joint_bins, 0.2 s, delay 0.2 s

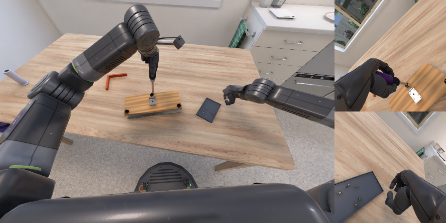R joints 77 75 -89 116 44 -55 63, 471 -353 57, 0 1 -100, 99 -12 0, 1, tips 17 36 106, 18 59 108, 7 44 74, -10 40 66, -21 39 60. L joints 83 17 -62 96 46 -102 54, 536 31 222, -4 11 -99, -99 13 6, 22, tips 15 -28 124, 24 -63 125, 7 -67 125, -11 -43 57, -22 -42 51. Torso joints 242. Base. Head -3 53. Camera 109 -6 555, 53 -3 -85, -6 -100 0

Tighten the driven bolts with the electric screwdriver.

128 128 128 128 128 128 128 2 128 128 128 128 128 128 128 128 128 128 128 128 128 128 128 128 128 128 128 128 128 128 19 128 128 128 128 128 128 128 128 128 128 128 128 128 128 128 128 128 128 128 128 128
